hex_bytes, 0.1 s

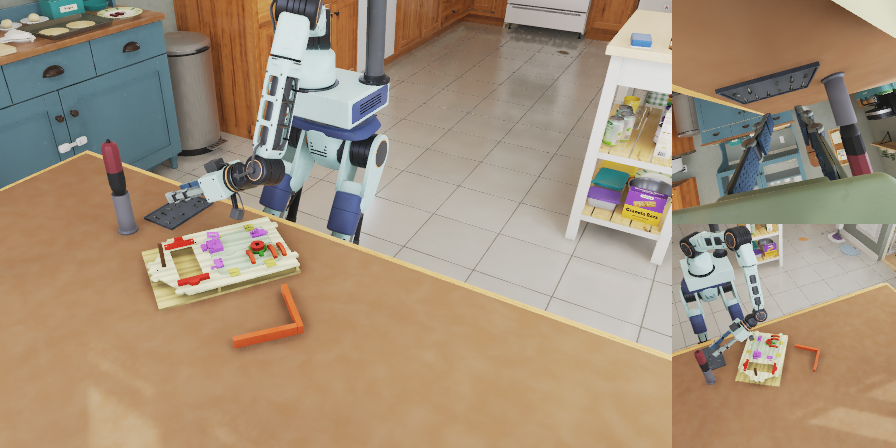R -376 707 1239, -80 43 42, -47 -2 -88, 40. Base. Camera 773, 0 54 84, 100 0 0

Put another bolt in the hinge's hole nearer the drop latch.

83380282C8047DD7E7B53800800800
